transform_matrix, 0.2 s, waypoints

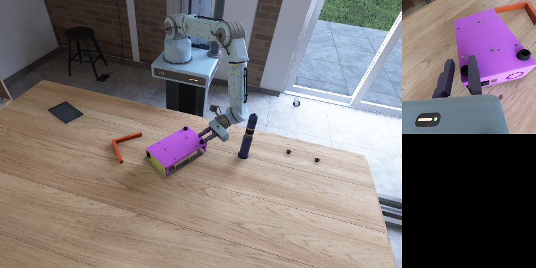R 574 282 97, 75 -62 -22, -64 -77 0, 25. Base. Camera 1325 427 825, -71 -14 -69, -26 96 7
matrix: 0.167 -0.639 0.751 0.574 -0.140 -0.769 -0.624 0.282 0.976 -0.001 -0.218 0.097; gripper: 0.025
base: 0.000 0.000 0.000

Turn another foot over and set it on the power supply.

matrix: 0.167 -0.639 0.750 0.574 -0.140 -0.769 -0.624 0.282 0.976 -0.001 -0.218 0.108
